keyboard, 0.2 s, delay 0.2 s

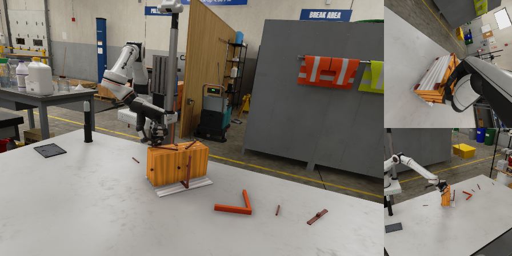R -119 341 828, 25 88 -41, 86 0 52, 0, tips 24 55 155, 26 76 157, 9 62 101, -14 58 89, -30 56 81. Base. Camera 503, 3 30 95, 100 -10 0

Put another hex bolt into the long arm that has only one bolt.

> f1
